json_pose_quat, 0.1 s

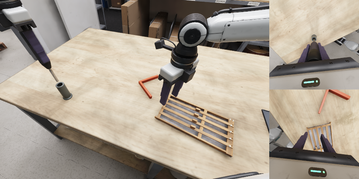R 419 -199 129, 0 0 -100, 47 -88 0, 60. L 606 274 246, 0 1 -100, -77 -64 0, 36. Base. Camera 148 -13 505, 66 -11 -74, -16 -99 0
{"right": {"position": [0.419, -0.199, 0.129], "rotation": [0.000, 0.970, 0.242, 0.000], "gripper": 0.060}, "left": {"position": [0.606, 0.274, 0.246], "rotation": [0.002, -0.905, 0.425, 0.002], "gripper": 0.036}, "base": [0.000, 0.000, 0.000]}

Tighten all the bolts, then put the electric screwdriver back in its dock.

{"right": {"position": [0.418, -0.198, 0.128]}, "left": {"position": [0.606, 0.274, 0.221], "rotation": [0.002, -0.906, 0.422, 0.003], "gripper": 0.026}}
